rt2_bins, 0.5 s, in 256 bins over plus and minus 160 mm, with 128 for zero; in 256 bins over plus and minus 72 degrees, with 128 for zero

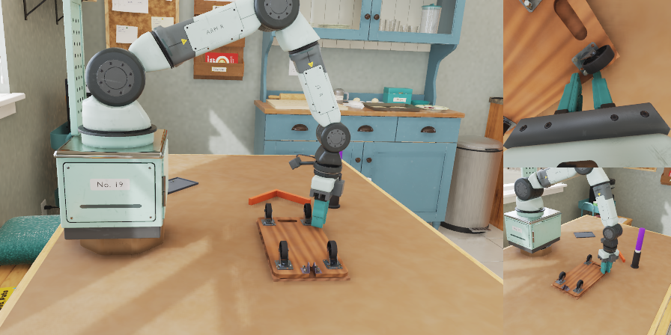R 480 18 30, -6 4 -100, 49 87 0, 21. Camera 144 -1026 453, 14 95 -26, 99 -14 4

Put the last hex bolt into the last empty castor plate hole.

0 129 128 128 128 128 128 225
